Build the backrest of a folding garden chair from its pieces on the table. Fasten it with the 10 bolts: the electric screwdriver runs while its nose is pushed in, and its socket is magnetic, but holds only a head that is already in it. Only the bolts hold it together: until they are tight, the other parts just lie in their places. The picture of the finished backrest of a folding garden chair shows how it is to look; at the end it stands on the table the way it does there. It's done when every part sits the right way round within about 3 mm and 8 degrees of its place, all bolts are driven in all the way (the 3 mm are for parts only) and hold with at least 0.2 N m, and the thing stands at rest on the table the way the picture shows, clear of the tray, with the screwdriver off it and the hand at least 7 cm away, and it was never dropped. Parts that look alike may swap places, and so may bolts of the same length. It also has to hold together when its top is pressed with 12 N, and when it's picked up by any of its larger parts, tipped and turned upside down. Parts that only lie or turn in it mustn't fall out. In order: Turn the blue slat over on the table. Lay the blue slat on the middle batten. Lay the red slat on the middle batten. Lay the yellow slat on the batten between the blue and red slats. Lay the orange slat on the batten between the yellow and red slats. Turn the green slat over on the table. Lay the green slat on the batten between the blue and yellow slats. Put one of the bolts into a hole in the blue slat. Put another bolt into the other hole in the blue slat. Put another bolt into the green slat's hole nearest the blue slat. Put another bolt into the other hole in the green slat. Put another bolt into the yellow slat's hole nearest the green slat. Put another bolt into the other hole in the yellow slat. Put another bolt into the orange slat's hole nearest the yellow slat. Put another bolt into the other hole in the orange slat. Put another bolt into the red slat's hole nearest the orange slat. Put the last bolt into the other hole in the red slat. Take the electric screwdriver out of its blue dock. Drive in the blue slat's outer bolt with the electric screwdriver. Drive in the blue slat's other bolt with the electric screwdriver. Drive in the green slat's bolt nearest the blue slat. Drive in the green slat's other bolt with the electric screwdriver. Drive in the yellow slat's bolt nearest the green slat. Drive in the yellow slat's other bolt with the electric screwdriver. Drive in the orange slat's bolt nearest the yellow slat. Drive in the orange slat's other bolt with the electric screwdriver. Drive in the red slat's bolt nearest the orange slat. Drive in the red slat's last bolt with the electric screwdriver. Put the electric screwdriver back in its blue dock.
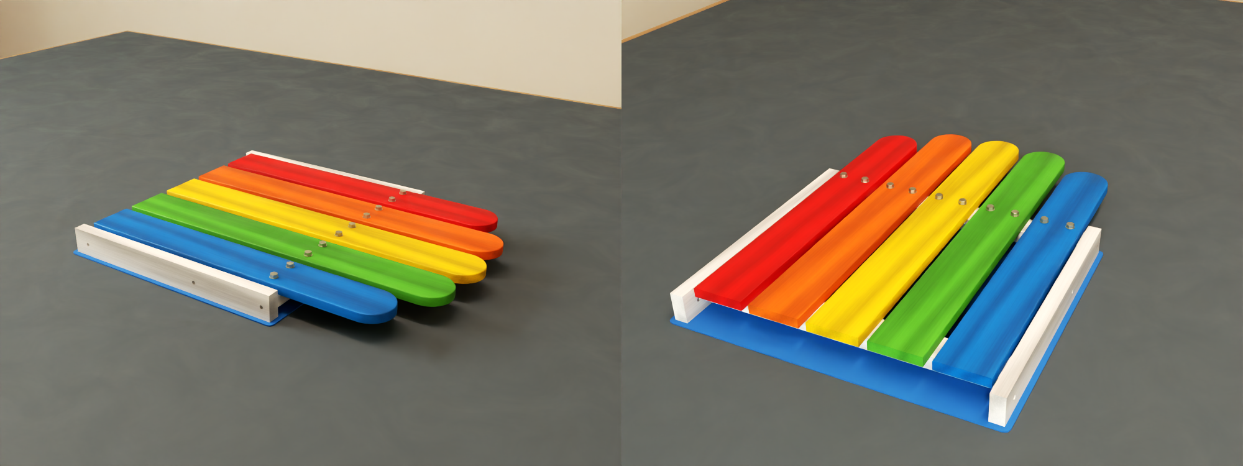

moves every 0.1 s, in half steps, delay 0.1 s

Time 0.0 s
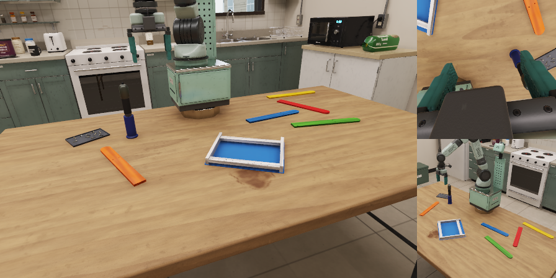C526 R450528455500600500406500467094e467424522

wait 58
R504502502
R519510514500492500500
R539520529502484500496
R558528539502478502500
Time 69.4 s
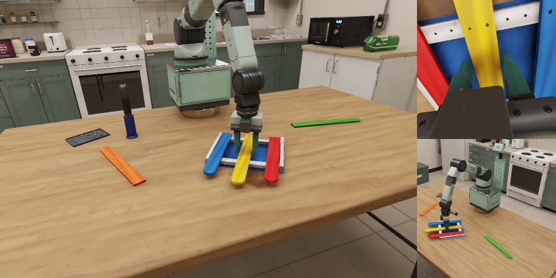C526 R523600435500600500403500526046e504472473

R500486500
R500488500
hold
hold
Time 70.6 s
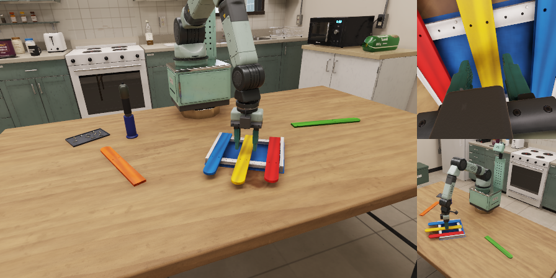C526 R523597435500600500403500526046e503470474

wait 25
R498498500500500500504
R490490501500498500500
R478482500502494500506
R460476504502490500500
R440476505502486500508
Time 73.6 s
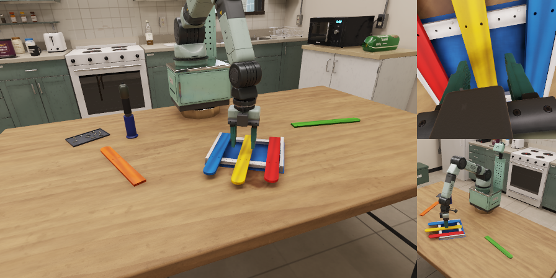C526 R518594435500600501402500522052e499466474

R424484507504482498500
R413494510506478499508
R402498509506478499500
R402496505506478499507
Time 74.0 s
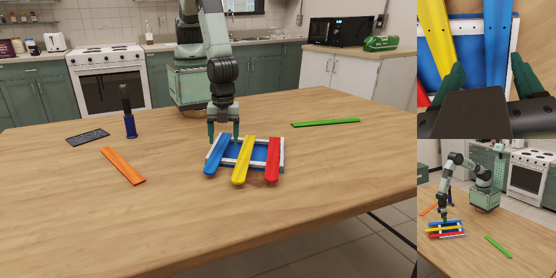C526 R496592437500600505400500505074e484463473

R400494503506476499500
R402494507506476501504
R398494507504478502500
R400494507504478502500
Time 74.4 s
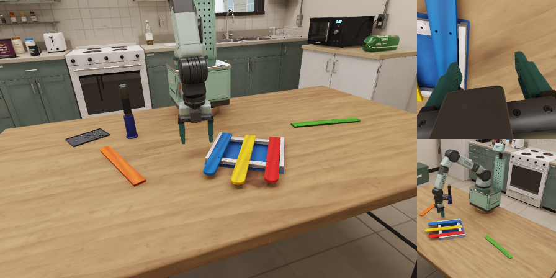C526 R477590438499600508401500489079e468461473

R404492504506478501500
R406492504506476501500
R406492506504476502500
R404492506504478502500
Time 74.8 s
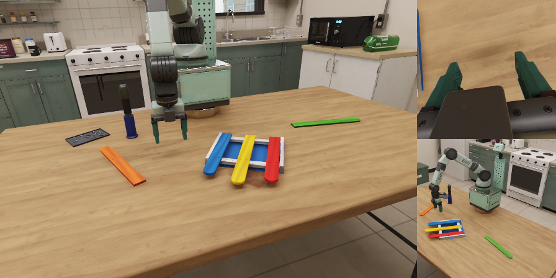C526 R456589439496599511404500471079e454461476

R402494507504478502500
R400496509506478503500
R400498509506478503500
R404500508504478502500
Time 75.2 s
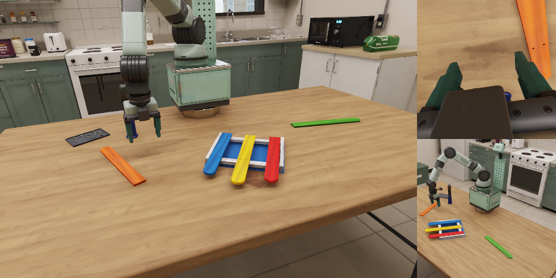C526 R431588441492599515412500453079e442463479

R404496506504476504500
R406494506504478504500
R418496505502482502500
R432498504502484502500
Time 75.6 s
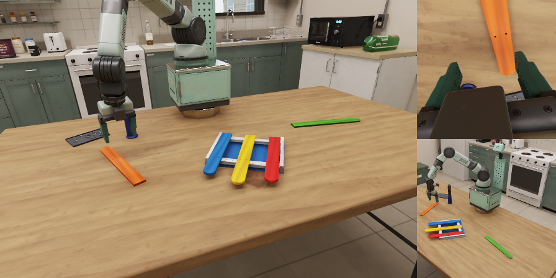C526 R414587442489598516419500441079e432465482

R454498502502488504500
R476498502500494502500
R490498503
R496500500500498500500
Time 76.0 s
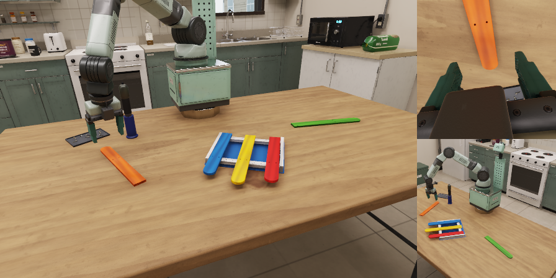C526 R407586443487598516423500436079e429466484

hold
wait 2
R502500500500500500487
R507508493498502498500e492506501
R517522482493502495475
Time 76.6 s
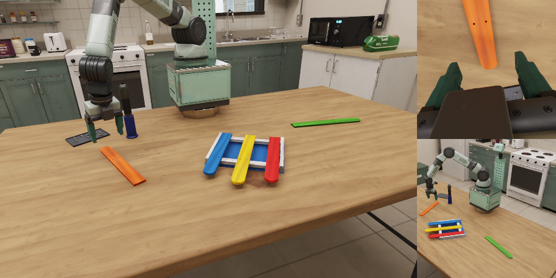C526 R408587442487598515423500436079e429467484

R524538474489500491500
R529546465485500487485
R527548467485500487500
R526548472485500489500
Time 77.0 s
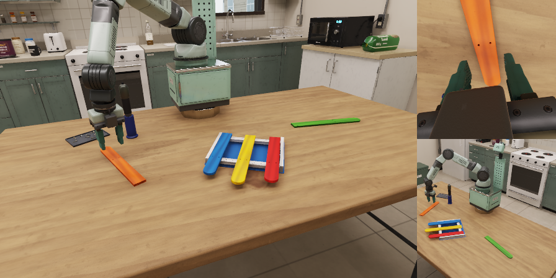C526 R413595436494600507423500436050e425474482

R518540478489500493500
R511530485493500495500
R507522491
R502516498
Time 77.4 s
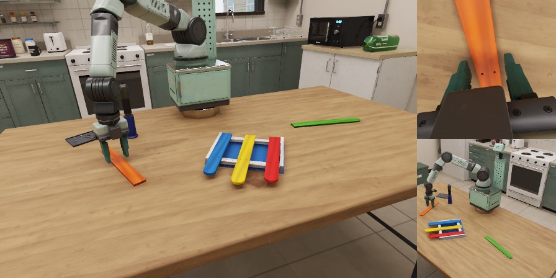C526 R416603432500600500423500436050e423480480

R500512500
R500508500
hold
hold
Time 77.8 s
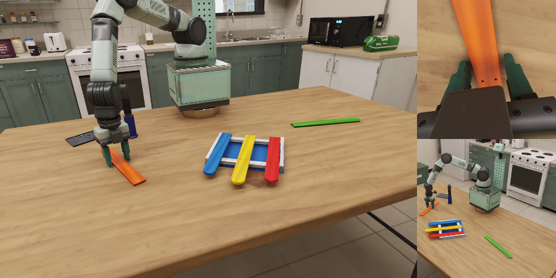C526 R416606432500600500423500436050e423481479

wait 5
R500500500500500500460
R500500500500500500460
R500500500500500500460
R500500498500500500490
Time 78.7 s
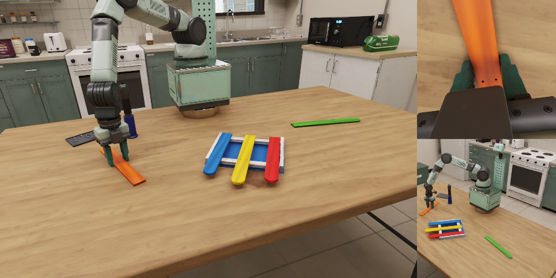C526 R416606432500600500423500436037e423481479

R502496500500500500490
R504486500500498500490
R512472499500494500500
R524462502500488500500
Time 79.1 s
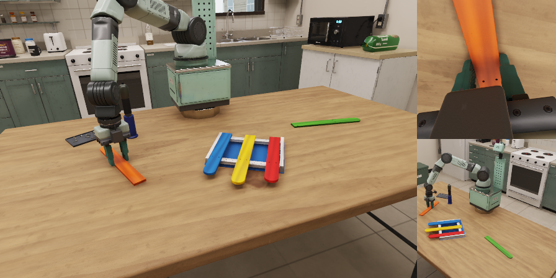C526 R417604432500600500424500435037e424478480

R538460503500480500500
R550462500500472500500
R560466495500468500500
R564474494500466500500
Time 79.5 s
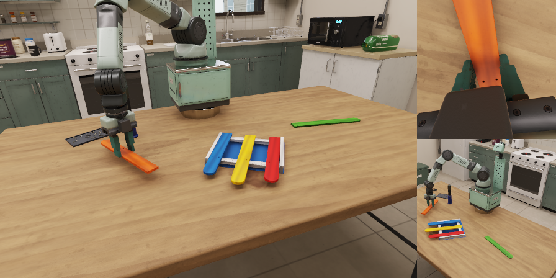C526 R427595432500600500436500423037e429470481

R566482496500466500500
R564490494500464500500
R562496493502466498500
R564498494502464498500
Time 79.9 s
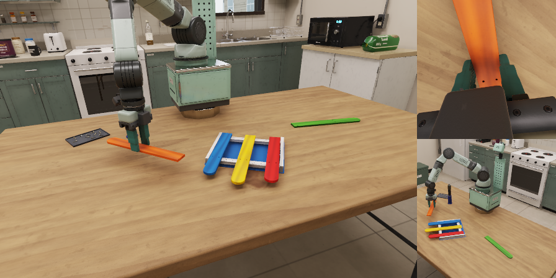C526 R441592430499600500459500409037e435468479

R564498496500464500500
R564500496498466500500
R566500496500466500500
R564500496500466500500
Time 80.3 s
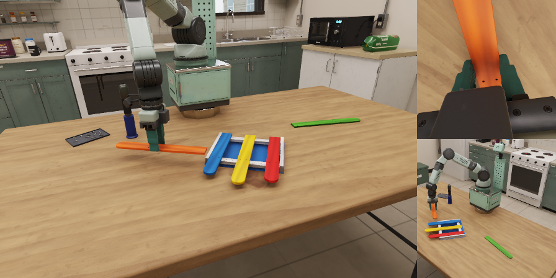C526 R455592430500600500485500401037e441467476

R564502496500466500500
R564502496500464500500e523508488
R564500496500464500500
R566500496500464500500
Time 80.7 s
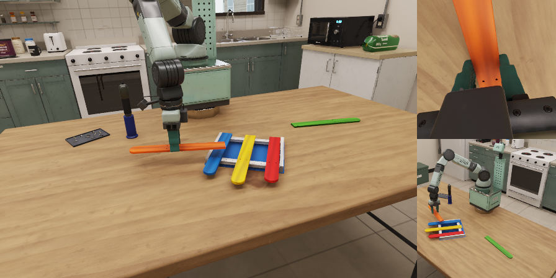C526 R469592429500600500513500401037e447469473

R564500496500466500500
R564498496500466498500
R564496496500466498500
R562496495500466500500
